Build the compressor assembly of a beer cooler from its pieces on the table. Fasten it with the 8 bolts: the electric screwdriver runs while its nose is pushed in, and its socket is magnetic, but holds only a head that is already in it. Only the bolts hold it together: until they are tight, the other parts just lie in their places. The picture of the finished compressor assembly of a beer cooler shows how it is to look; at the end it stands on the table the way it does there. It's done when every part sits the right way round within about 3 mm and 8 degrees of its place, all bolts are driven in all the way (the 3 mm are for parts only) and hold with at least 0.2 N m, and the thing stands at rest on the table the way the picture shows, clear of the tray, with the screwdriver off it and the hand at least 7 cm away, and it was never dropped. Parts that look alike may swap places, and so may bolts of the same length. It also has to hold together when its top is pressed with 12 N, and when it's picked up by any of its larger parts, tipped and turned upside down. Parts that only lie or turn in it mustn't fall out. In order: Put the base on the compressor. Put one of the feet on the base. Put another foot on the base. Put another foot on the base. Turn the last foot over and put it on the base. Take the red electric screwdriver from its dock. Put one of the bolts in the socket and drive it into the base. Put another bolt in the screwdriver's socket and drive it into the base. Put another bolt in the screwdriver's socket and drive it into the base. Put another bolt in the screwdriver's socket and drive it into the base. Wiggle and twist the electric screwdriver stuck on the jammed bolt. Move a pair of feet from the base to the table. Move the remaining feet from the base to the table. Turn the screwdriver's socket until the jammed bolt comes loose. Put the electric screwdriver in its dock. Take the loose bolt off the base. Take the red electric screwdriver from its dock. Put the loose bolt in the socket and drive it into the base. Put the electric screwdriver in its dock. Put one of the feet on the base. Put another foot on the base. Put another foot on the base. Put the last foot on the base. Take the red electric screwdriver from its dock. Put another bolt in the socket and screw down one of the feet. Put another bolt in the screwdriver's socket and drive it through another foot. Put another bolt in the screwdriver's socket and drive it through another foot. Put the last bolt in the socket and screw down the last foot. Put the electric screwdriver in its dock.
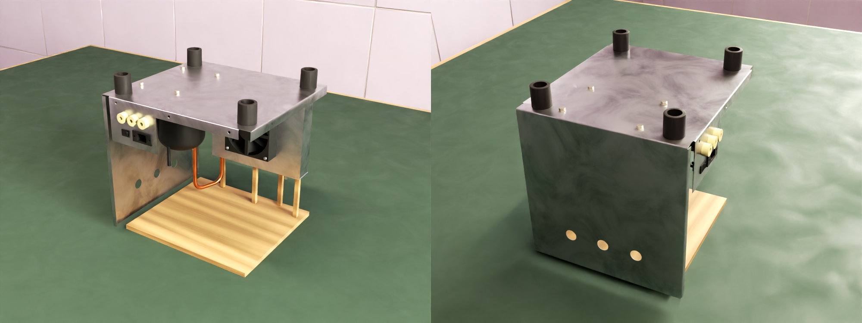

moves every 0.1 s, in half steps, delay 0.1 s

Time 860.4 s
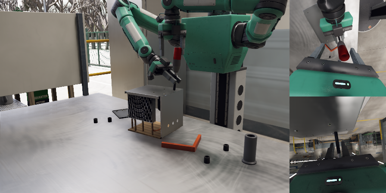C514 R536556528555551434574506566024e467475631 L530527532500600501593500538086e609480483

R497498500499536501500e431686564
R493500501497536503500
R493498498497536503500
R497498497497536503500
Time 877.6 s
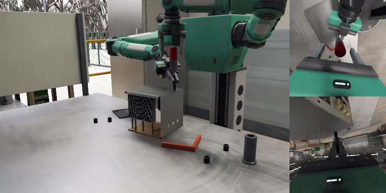C514 R533555528533550420593498538010e457516643 L529527532500600501593500538086e609480483

R507502505503466500500
R508502503501472499500
R514502504501476499500
R510502502501478499500e581300417
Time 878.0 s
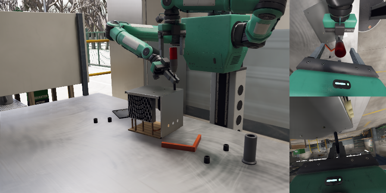C514 R534555528550549429582499557010e460490638 L529527532500600501593500538086e609480483

R504500502503472500500e615298400
R503500503503466503500
R503500506503464503500e574434436
R503498506501464501500e545478454
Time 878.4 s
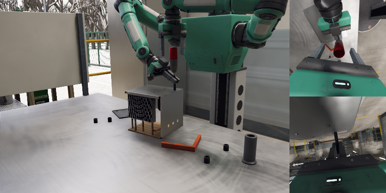C514 R535556529566550443566499575010e479461622 L530527532500600501593500538086e609480483

R503500506501464499500
R503500506501462501500
R503500506501462501500
R503500506501462501500e519516461
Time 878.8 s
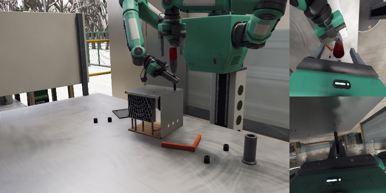C514 R535556530579550464543498590010e486460613 L530527532500600501593500538086e609480483

R503500506500464500500
R501500507500470500500
R501500504500482500500
hold
